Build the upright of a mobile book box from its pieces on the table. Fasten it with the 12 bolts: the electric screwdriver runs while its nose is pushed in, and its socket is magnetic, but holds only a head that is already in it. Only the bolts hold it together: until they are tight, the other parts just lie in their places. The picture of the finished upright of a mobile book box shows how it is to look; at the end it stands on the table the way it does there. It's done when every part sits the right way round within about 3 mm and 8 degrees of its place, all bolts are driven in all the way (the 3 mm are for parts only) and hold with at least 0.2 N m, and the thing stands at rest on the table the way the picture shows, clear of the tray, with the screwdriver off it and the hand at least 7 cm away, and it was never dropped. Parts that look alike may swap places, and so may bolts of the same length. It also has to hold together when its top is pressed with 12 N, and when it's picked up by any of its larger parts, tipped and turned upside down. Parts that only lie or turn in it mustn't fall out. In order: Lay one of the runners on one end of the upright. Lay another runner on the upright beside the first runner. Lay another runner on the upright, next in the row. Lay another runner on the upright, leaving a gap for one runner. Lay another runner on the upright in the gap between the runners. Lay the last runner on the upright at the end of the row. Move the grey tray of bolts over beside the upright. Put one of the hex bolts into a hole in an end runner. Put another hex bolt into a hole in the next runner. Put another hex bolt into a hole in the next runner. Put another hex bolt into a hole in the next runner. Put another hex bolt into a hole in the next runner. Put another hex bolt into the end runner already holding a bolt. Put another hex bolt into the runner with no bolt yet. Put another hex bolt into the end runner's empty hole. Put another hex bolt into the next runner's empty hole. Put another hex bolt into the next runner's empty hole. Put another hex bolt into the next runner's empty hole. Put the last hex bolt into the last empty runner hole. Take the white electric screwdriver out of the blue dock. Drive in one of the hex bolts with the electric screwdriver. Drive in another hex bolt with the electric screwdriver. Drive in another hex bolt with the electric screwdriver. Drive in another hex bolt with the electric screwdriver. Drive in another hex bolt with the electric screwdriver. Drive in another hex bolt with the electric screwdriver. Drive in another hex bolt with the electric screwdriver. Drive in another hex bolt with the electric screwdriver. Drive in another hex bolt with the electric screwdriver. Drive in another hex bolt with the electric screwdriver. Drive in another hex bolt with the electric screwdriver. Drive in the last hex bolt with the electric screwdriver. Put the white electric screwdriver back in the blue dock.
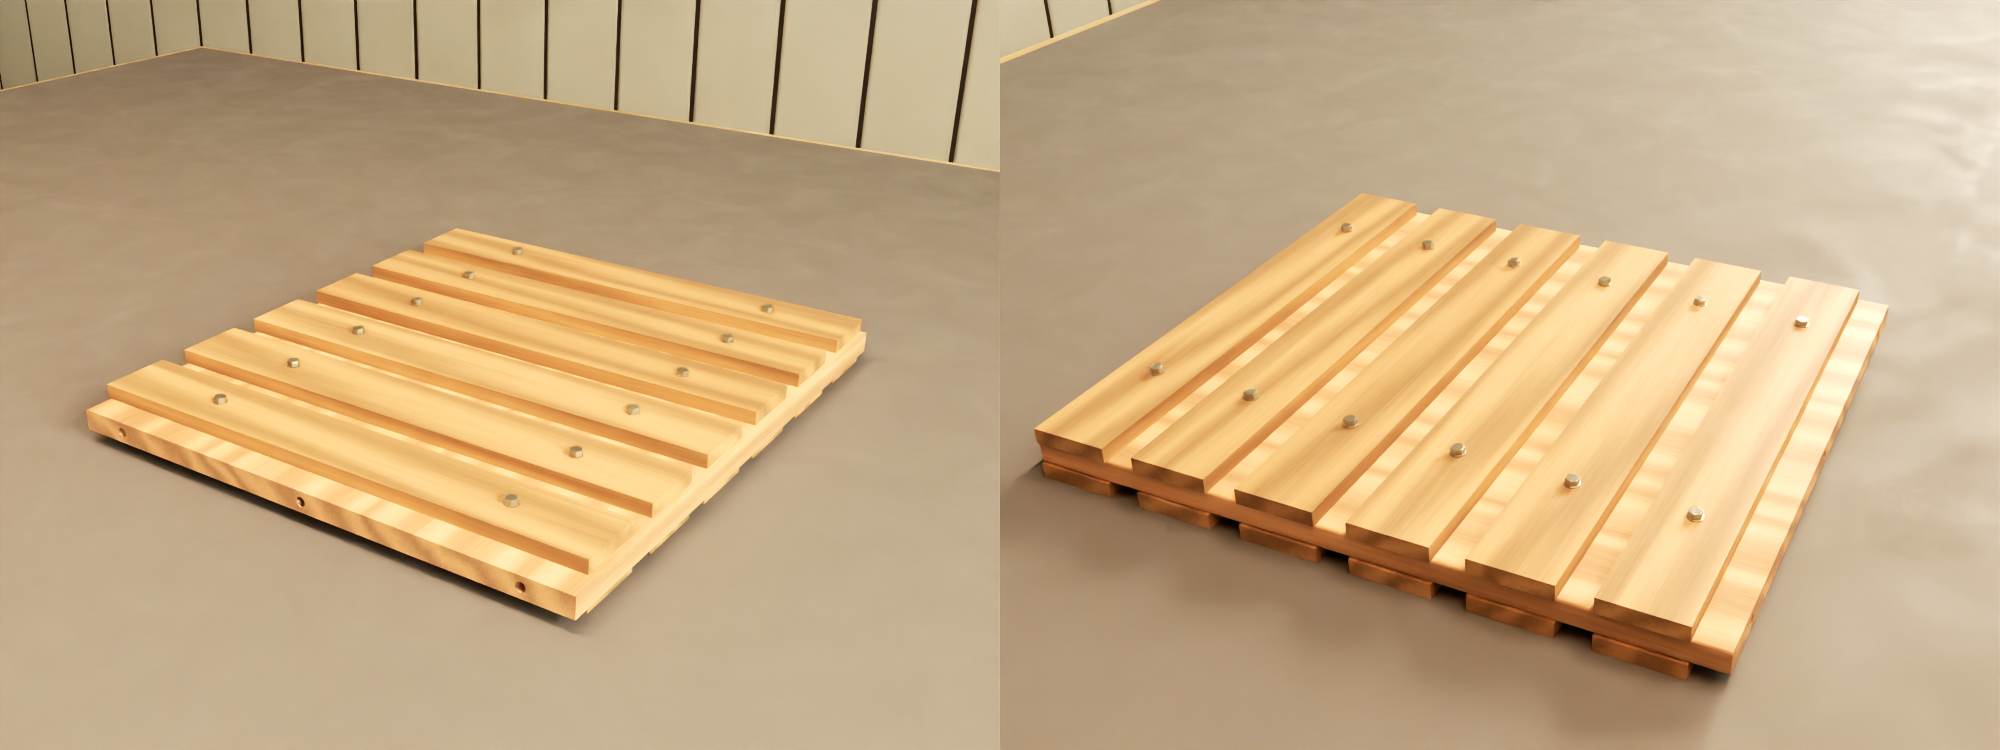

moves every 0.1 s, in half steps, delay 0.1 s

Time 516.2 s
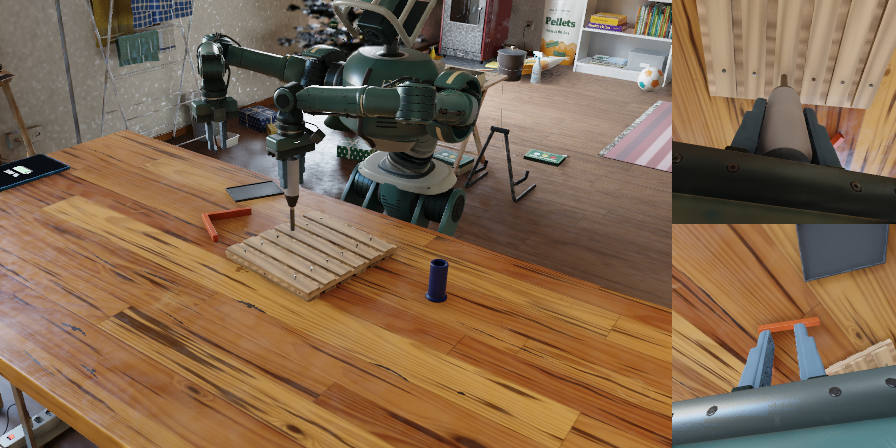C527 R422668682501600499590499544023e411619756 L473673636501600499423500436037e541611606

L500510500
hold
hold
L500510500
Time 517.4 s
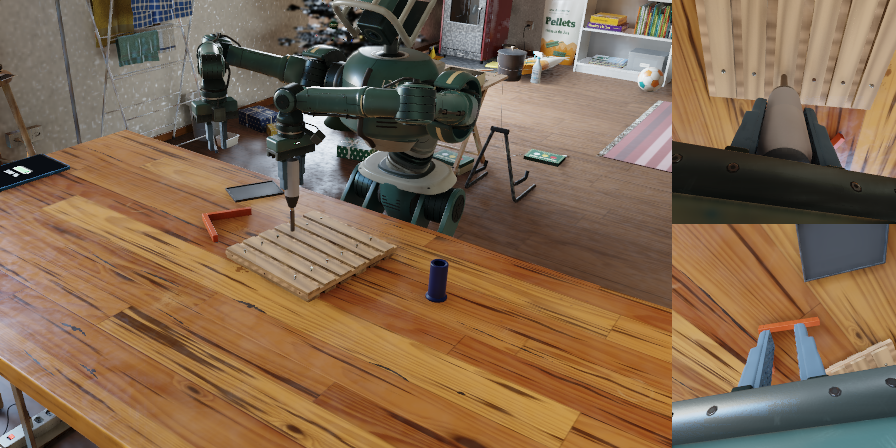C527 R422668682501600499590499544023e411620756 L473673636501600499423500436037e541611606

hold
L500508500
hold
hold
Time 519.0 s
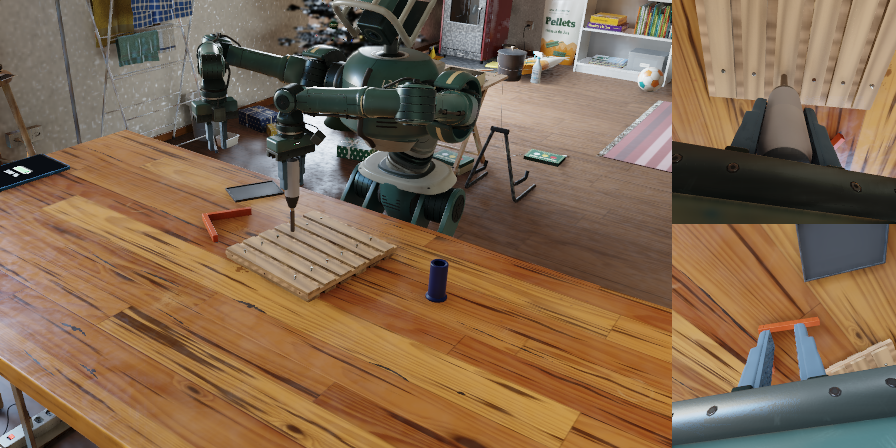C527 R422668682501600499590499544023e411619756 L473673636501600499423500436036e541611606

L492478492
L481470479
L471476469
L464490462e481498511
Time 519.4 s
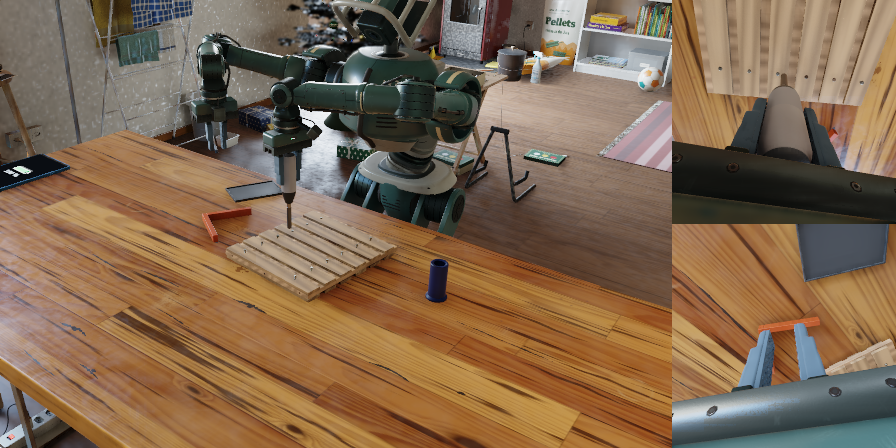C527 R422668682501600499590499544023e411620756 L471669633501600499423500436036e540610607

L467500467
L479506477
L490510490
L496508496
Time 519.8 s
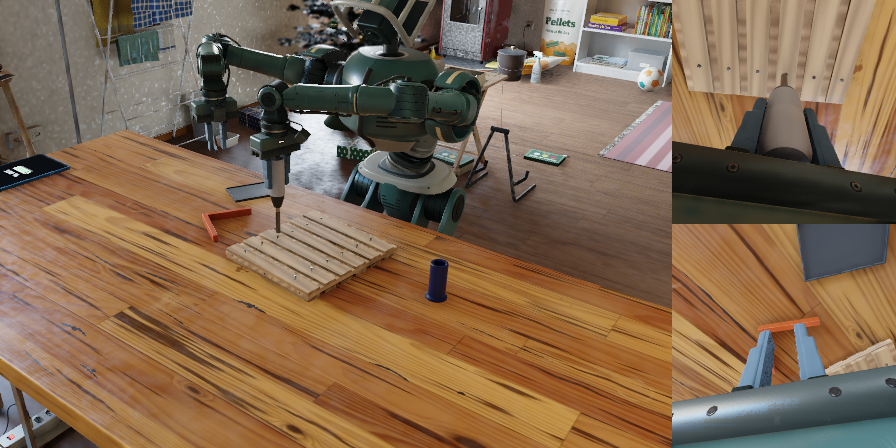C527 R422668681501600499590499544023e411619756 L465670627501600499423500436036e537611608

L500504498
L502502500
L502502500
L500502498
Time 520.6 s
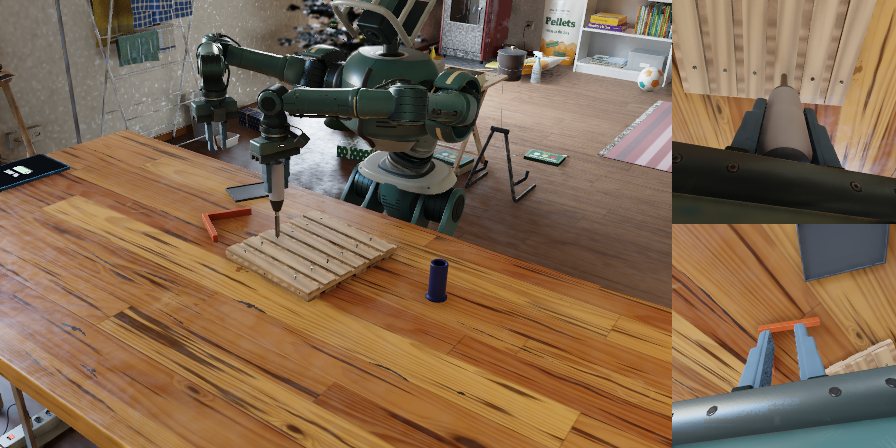C527 R422668681501600499590499544023e411619756 L465671627500600499423500436036e537612608

L502496504
L500498504
L498498502
L496498500
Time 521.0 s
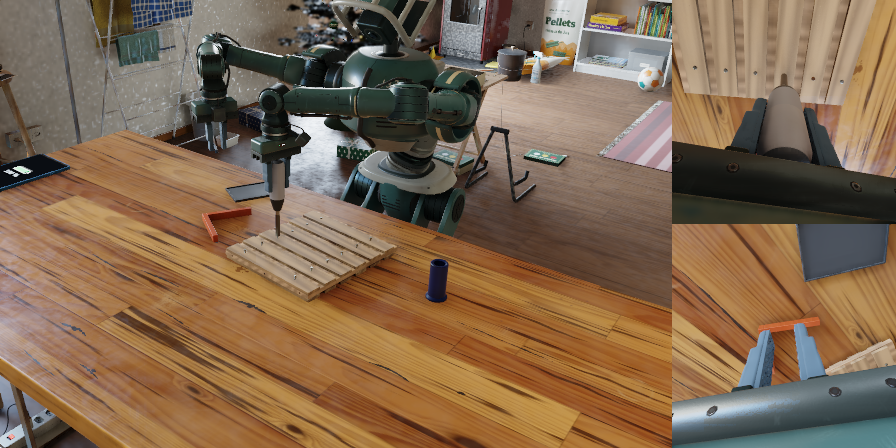C527 R422668681501600499590499544023e411619756 L465671627500600498423499436036e537611608

hold
L502498500
L504500498
L502504498
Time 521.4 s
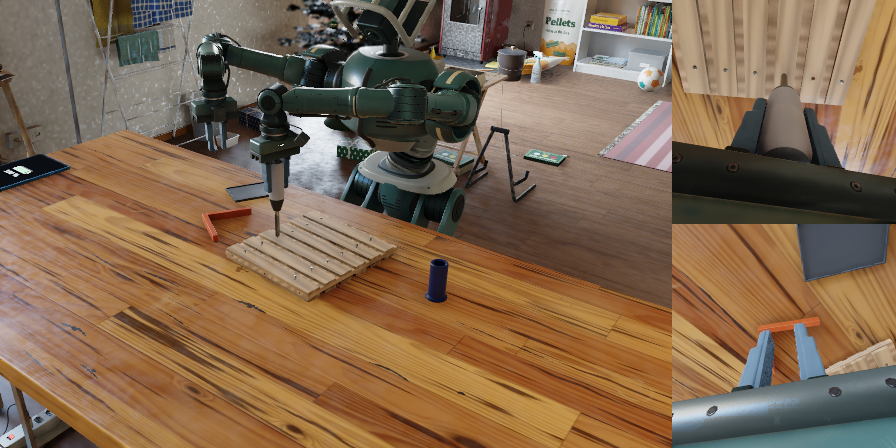C527 R422668681501600499590499544023e411619756 L465671627500600498423499436036e537612608

L500506500
L500510500
L500510500
L500510500
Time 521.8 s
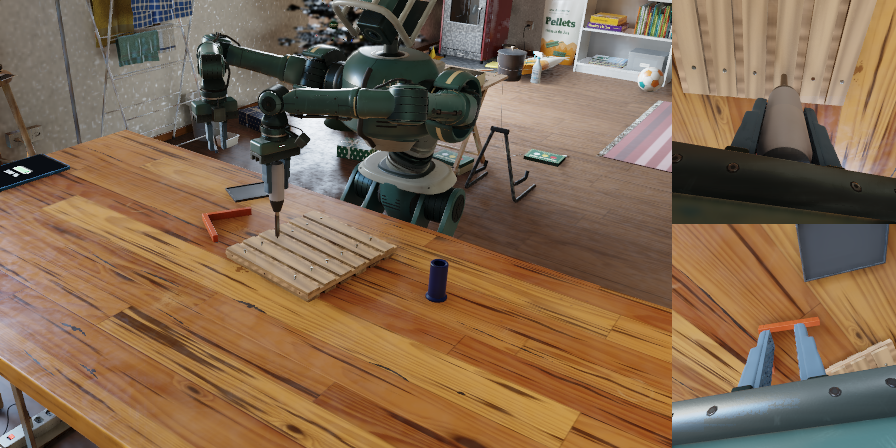C527 R422668682501600499590499544023e411619756 L465672627500600499423499436036e537612608

hold
hold
hold
hold
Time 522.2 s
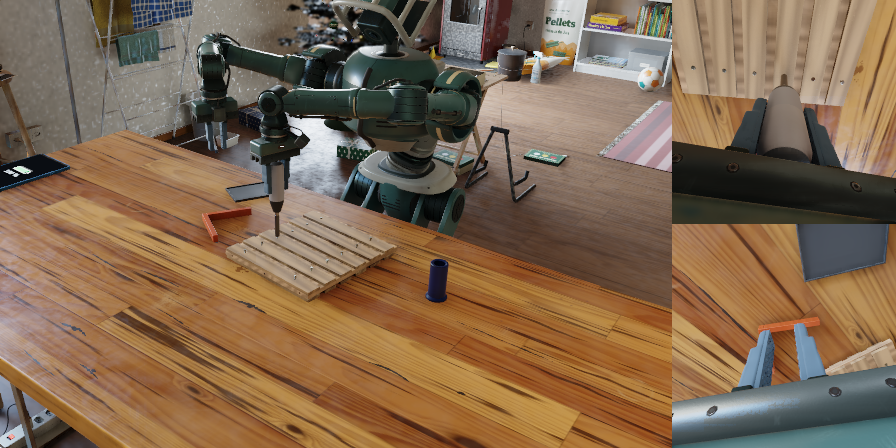C527 R422668682501600499590499544023e411619756 L465672627500600498423499436036e537612608

hold
hold
hold
L500508500
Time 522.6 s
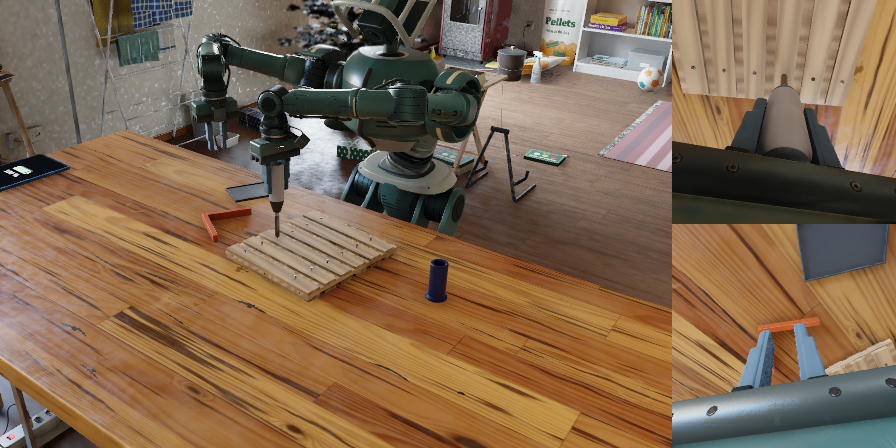C527 R422668682501600499590499544023e411619756 L465672627500600499423499436036e537612608

hold
hold
L500508500
hold
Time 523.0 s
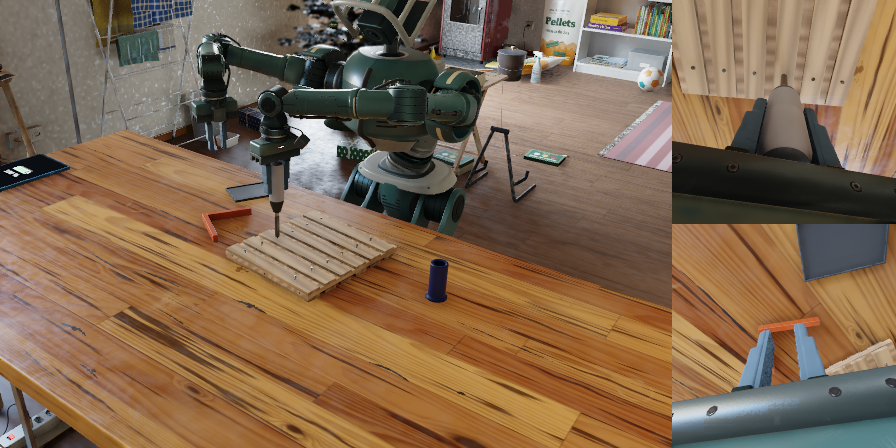C527 R422668682501600499590499544023e411619756 L465672627500600498423499436036e536612608

L500508500
L500510500
hold
hold
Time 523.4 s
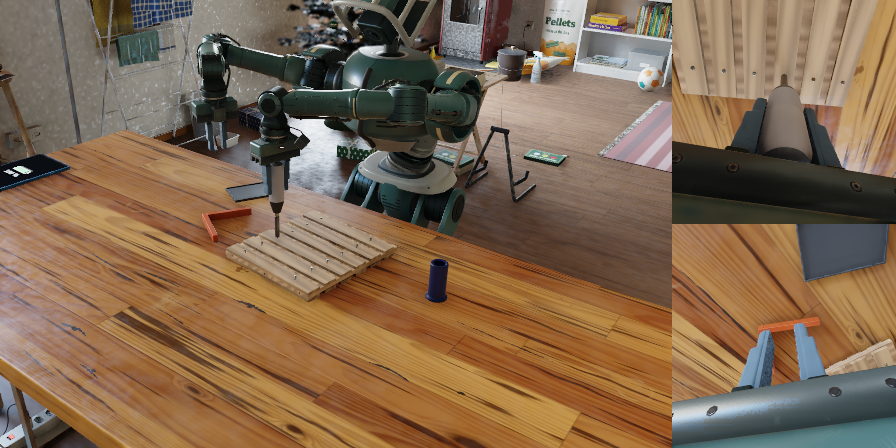C527 R422668682501600499590499544023e411619756 L465673627500600498423499436036e536612608

hold
hold
hold
L500508500
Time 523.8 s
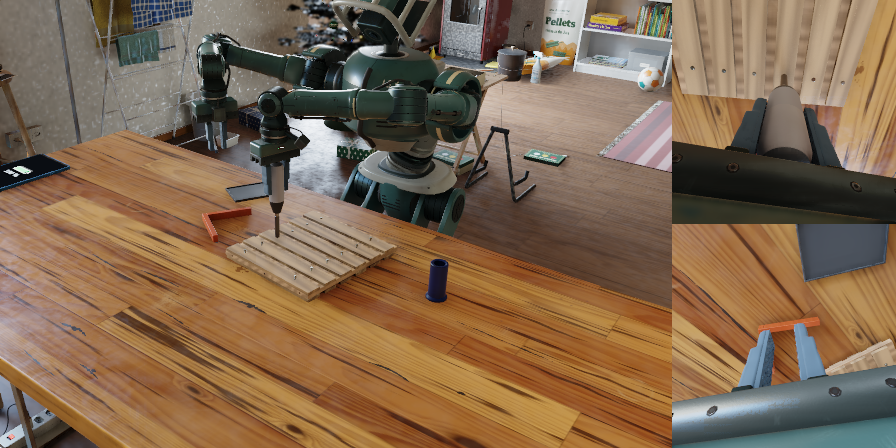C527 R422668682501600499590499544023e411619756 L465673627500600498423499436036e536612608

hold
hold
L500510500
hold
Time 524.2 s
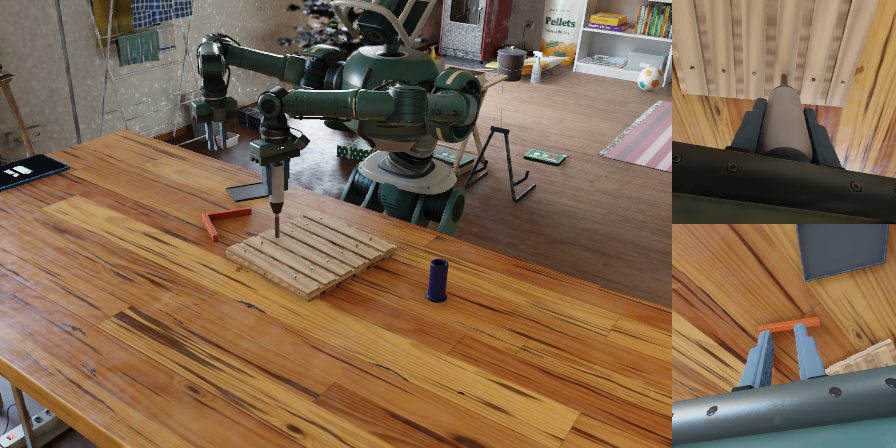C527 R422668682501600499590499544023e411619756 L465673627500600498423499436036e536612608

hold
L500510498
L500510500
hold
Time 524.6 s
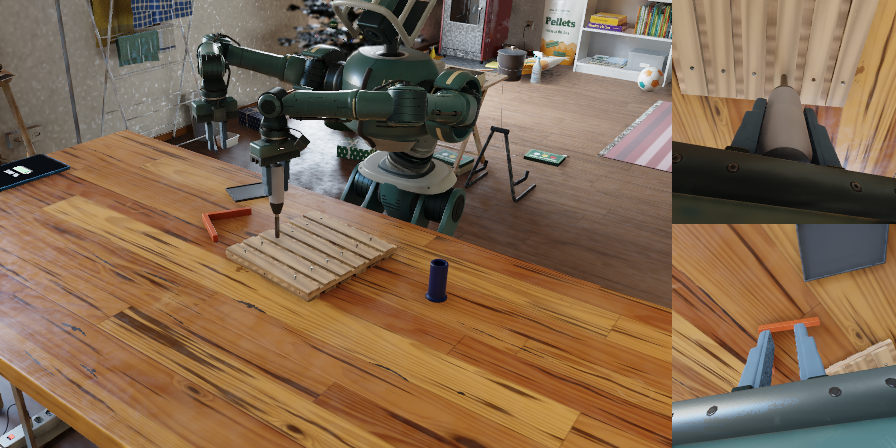C527 R422668682501600499590499544023e411619756 L465673627500600499423499436036e536613608

hold
hold
hold
hold
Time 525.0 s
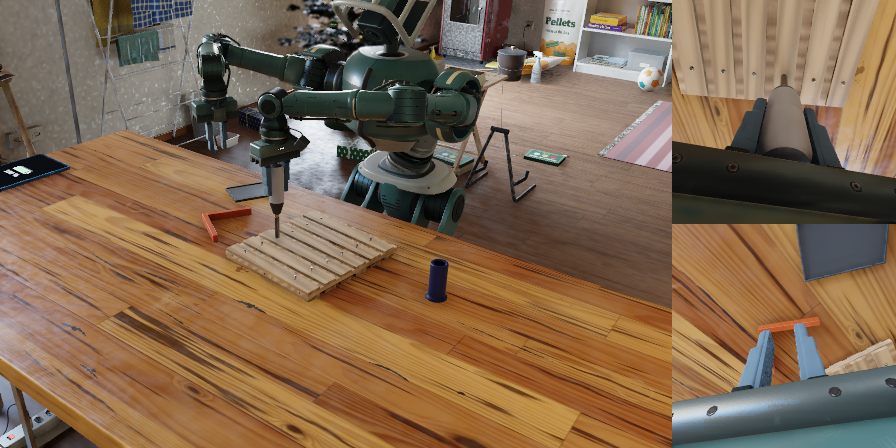C527 R422668682501600499590499544023e411619756 L465673627500600498423499436036e536613608

hold
hold
hold
hold
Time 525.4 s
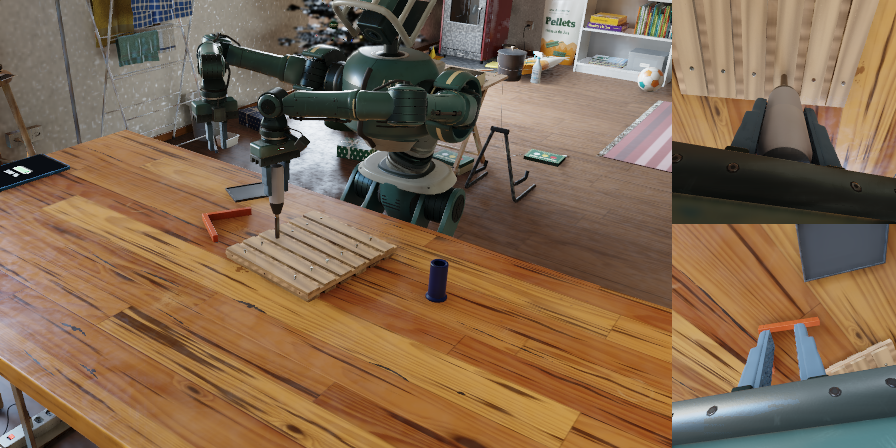C527 R422668682501600499590499544023e411619756 L465674627500600498423499436036e536613608

hold
hold
hold
hold
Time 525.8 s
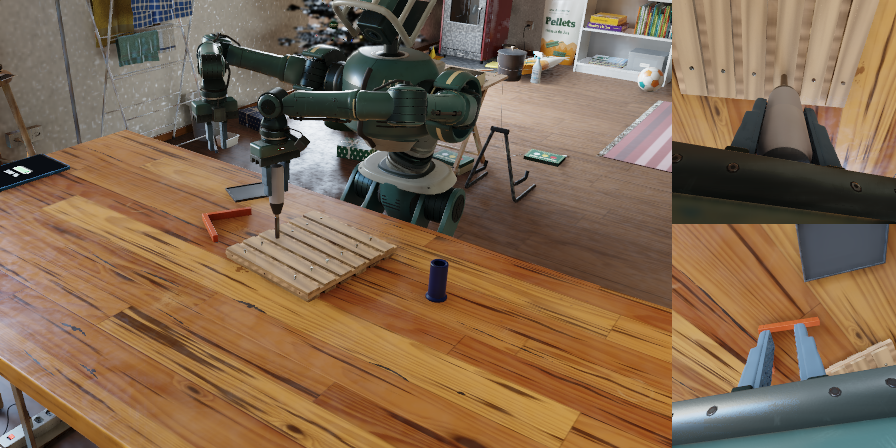C527 R422668682501600499590499544023e411619756 L465674627500600498423499436036e536613608

hold
hold
hold
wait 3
L500498500
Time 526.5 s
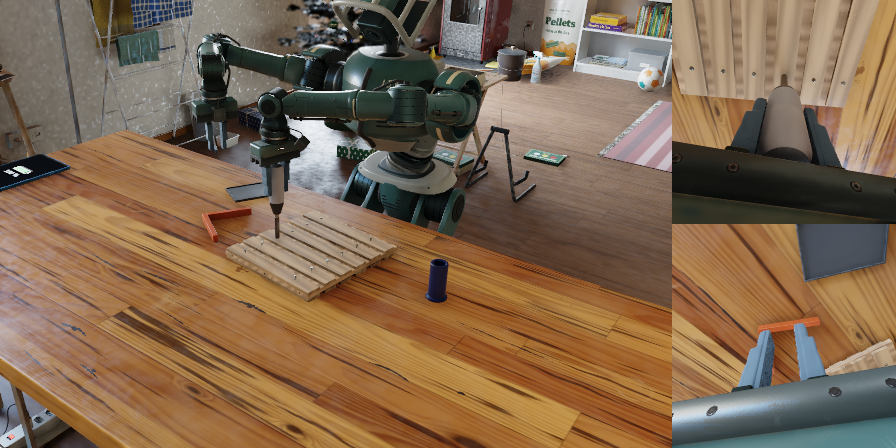C527 R422668682501600499590499544023e411619756 L465674627500600498423499436036e536613608

L500484500
L492478492
L481470479
L469478469
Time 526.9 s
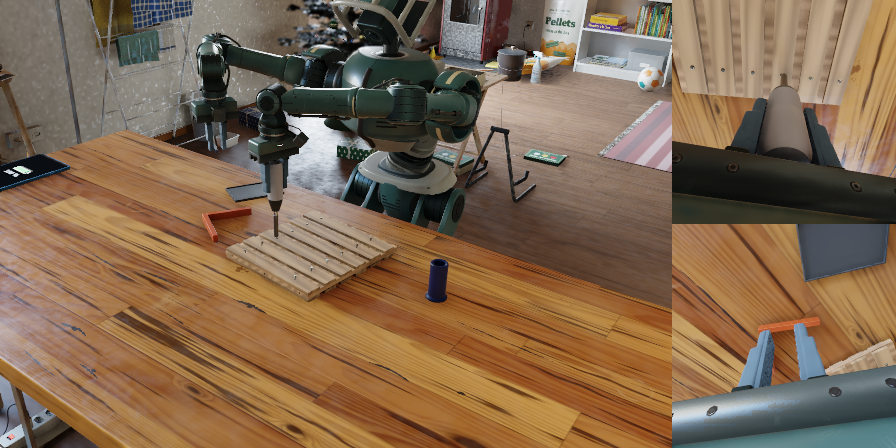C527 R422668681501600499590499544023e411619756 L463670626500600499423499436036e536612608

L462490462
L469500469
L481506479
L490508490
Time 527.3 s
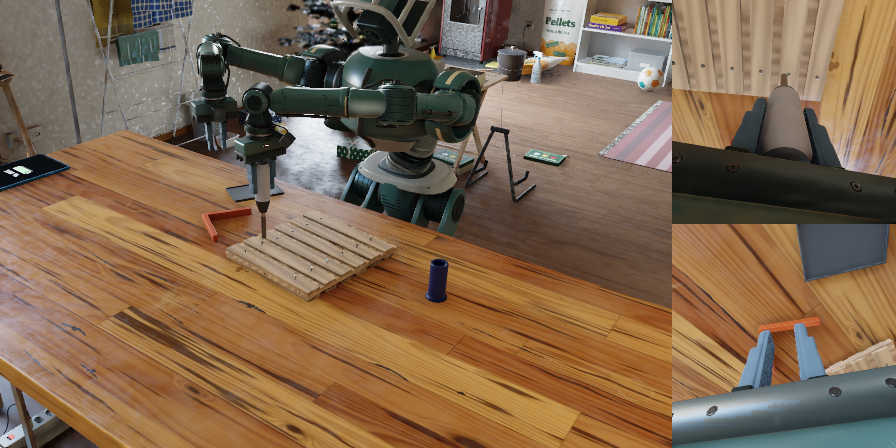C527 R422668681501600499590499544023e411619756 L457669619501600499423500436036e531613612

L496508496
L500506498
L502504500
L500502498
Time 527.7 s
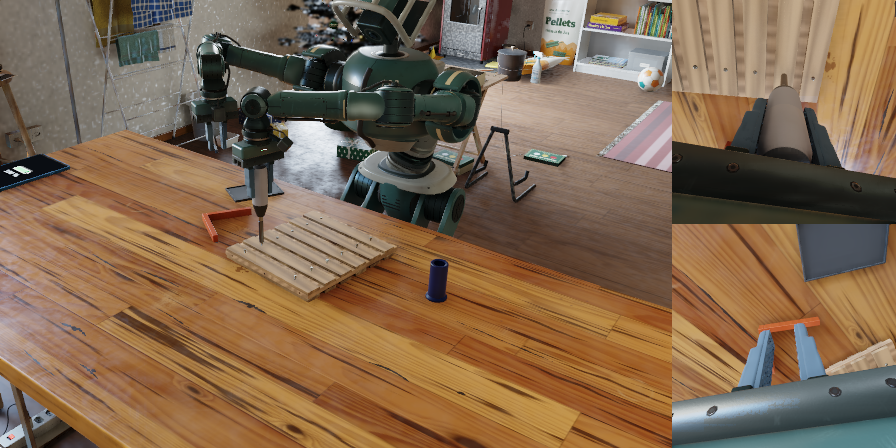C527 R422668681501600499590499544023e411619756 L456671618500600499423499436036e530614612

hold
L500500498
L504496498
L504496500
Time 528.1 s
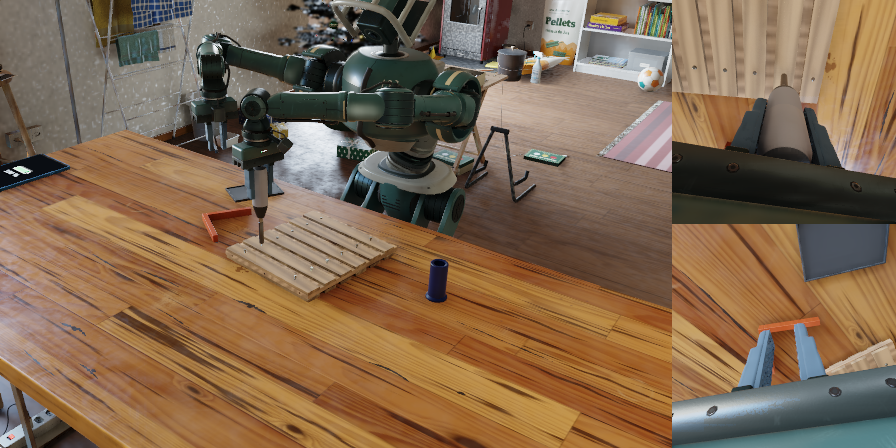C527 R422668681501600499590499544023e411619756 L456671617500600499423500436036e530615612

L502496502
L500498504
L498498506
L498498504500500498500
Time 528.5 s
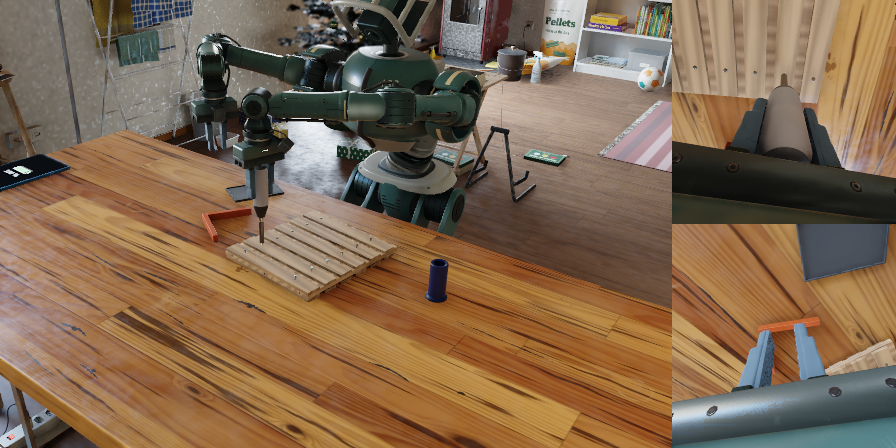C527 R422668681501600499590499544023e411619756 L456671618500600498423499436036e531615612

L496496500
hold
L502498500
L504500500
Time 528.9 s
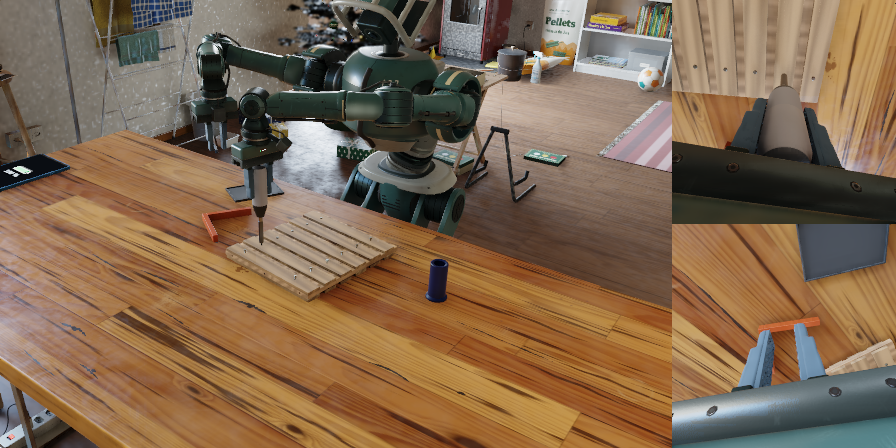C527 R422668681501600499590499544023e411619756 L456671618501600499423500436036e530615612

L502504498
L500506498
L500508500
L500510500
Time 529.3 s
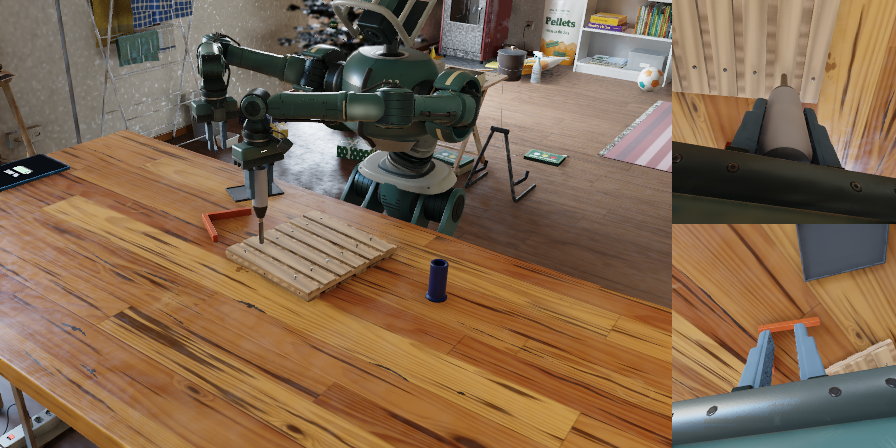C527 R422668682501600499590499544023e411619756 L456672618500600499423500436036e530615612

L500510500
hold
hold
L500508500
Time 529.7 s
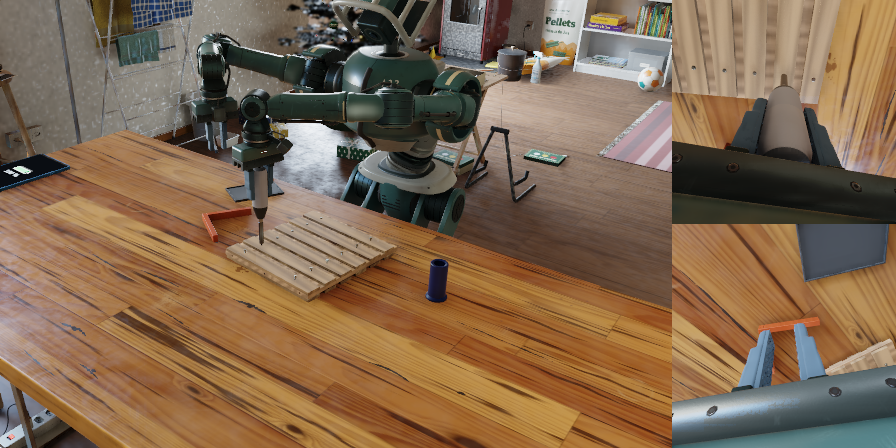C527 R422668682501600499590499544023e411619756 L456672618501600498423499436036e530615612

hold
hold
hold
hold
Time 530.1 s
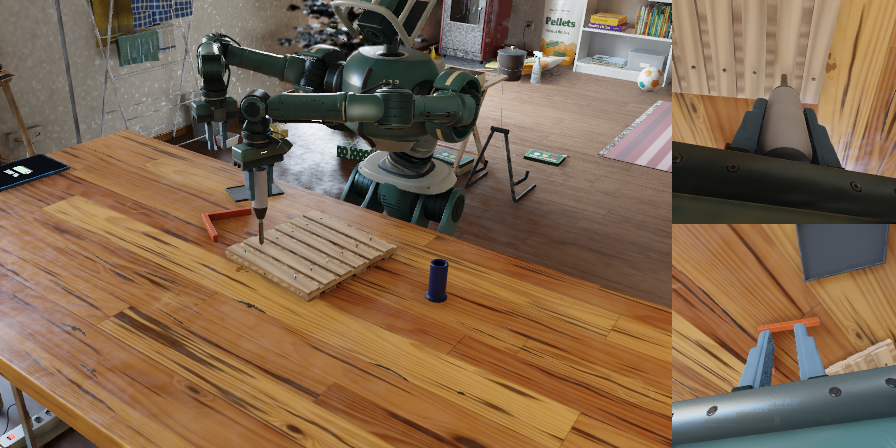C527 R422668682501600499590499544023e411619756 L456672618501600499423500436036e530615612

L500508500
hold
hold
L500508500
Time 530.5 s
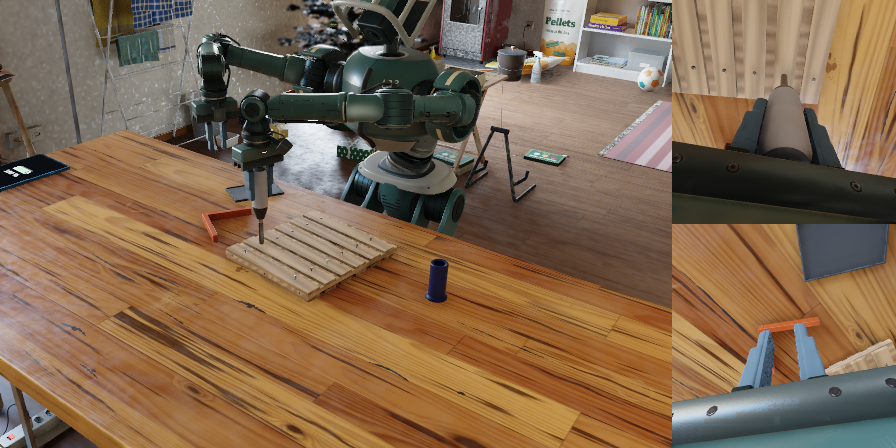C527 R422668682501600499590499544023e411619756 L456672618501600499423500436036e530615612

hold
hold
L500508500
hold
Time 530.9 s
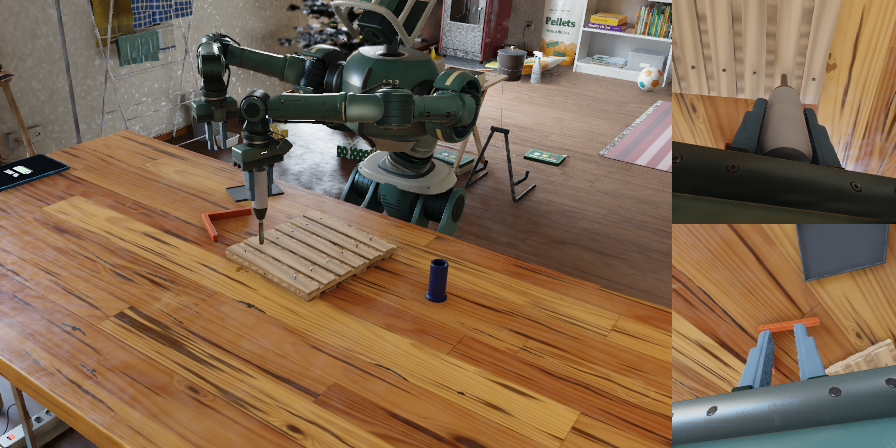C527 R422668682501600499590499544023e411619756 L456672618501600499423500436036e530615612

L500508500
hold
L502508500
hold
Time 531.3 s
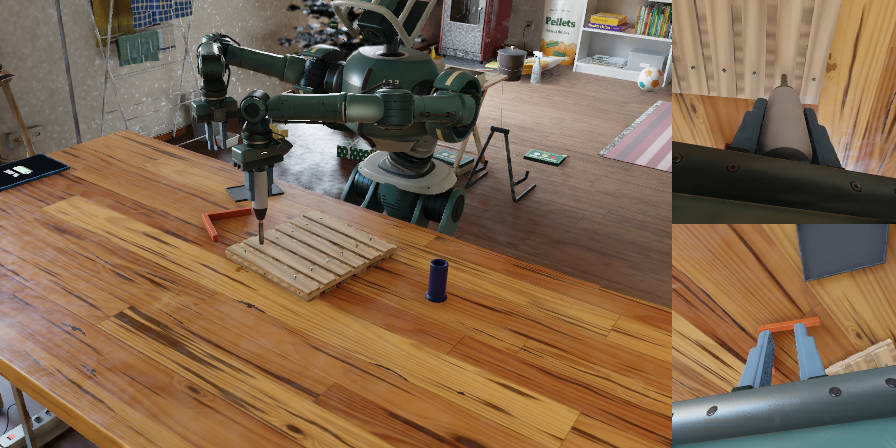C527 R422668682501600499590499544023e411619756 L456673618501600498423499436036e530615612

L500508500
hold
L500510500
hold
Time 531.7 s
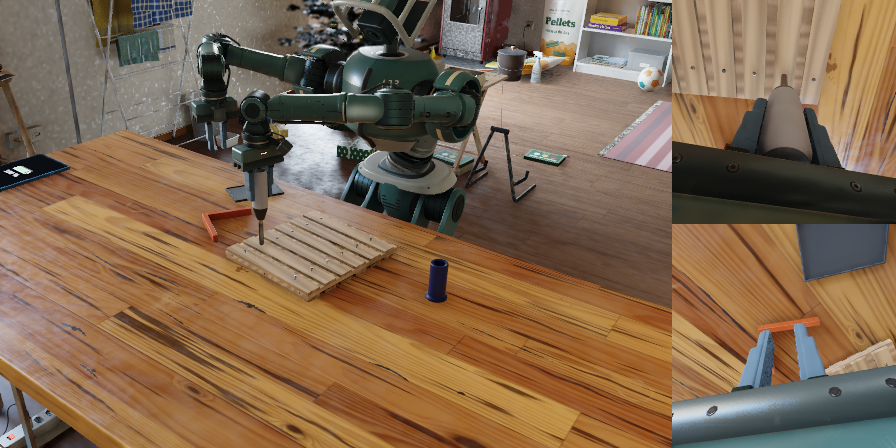C527 R422668682501600499590499544023e411619756 L456673618501600499423500436036e530616612

hold
L500508498
hold
hold
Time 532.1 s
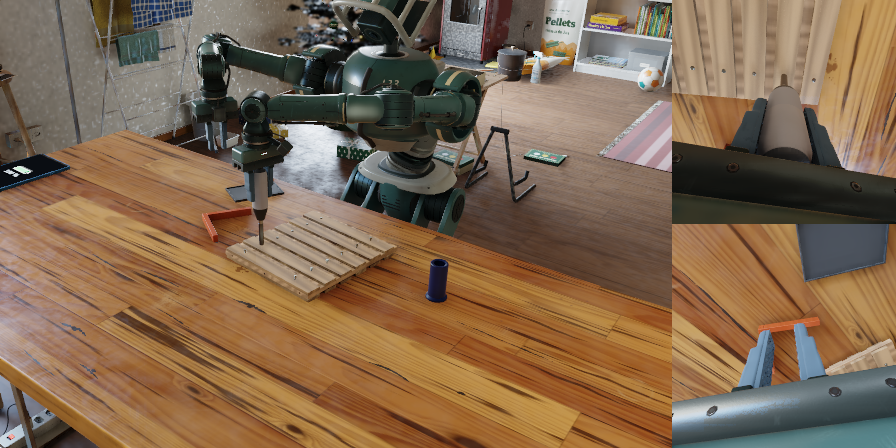C527 R422668682501600499590499544023e411619756 L456673618501600499423500436036e530616612

L500510500
hold
hold
hold
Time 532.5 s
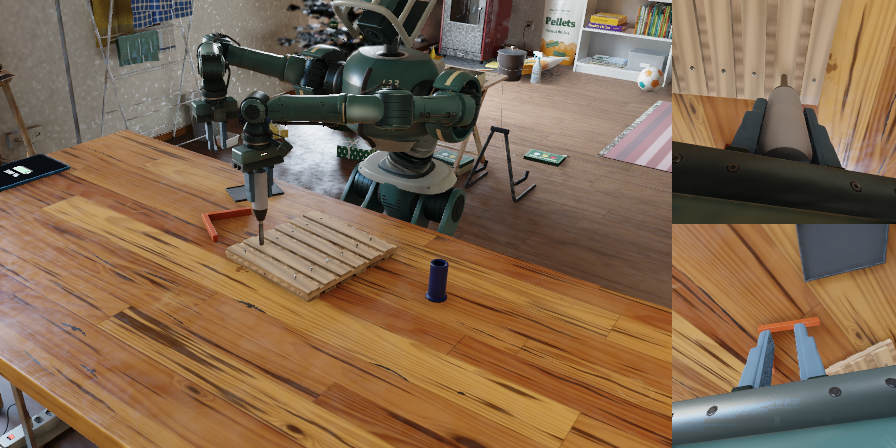C527 R422668682501600499590499544023e411619756 L456673618501600499423500436036e530616612

hold
hold
hold
hold
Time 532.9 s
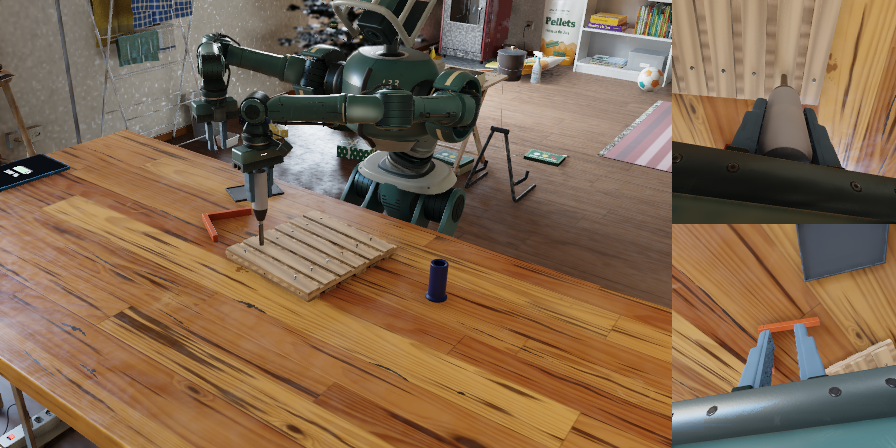C527 R422668682501600499590499544023e411619756 L456673618501600499423500436036e530616612

hold
hold
hold
hold
